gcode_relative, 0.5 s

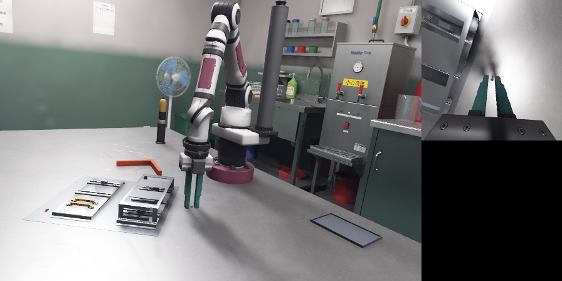R 266 177 12, 0 -1 -100, -95 32 0, 14. Camera 711 862 376, -57 -79 -22, -82 56 10

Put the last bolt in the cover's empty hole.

G91 G1 X0.0 Y0.0 Z0.0 A0.0 B0.0 C0.0 S8.5
